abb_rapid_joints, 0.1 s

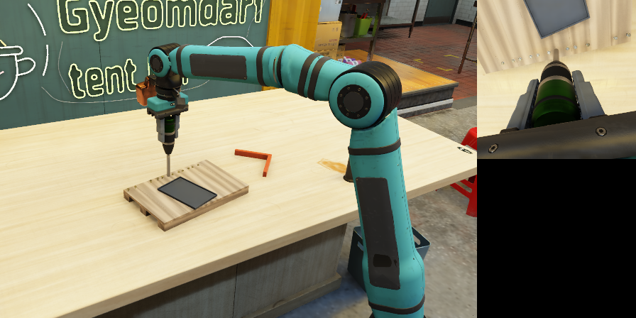R joints -17 15 85 0 79 11, 775 218 166, 1 0 -100, -11 99 0, 38. Base. Camera -257 784 725, 68 -56 -47, -60 -80 7
MoveAbsJ [-17.0,14.6,85.3,-0.1,79.4,10.6], vmax, fine, tool0;
g_MoveTo 37.7;
Set_base [0.0,0.0,0.0];

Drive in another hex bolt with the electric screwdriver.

MoveAbsJ [-17.0,14.8,85.5,-0.4,79.4,10.7], vmax, fine, tool0;
g_MoveTo 21.8;
Set_base [0.0,-0.2,0.0];
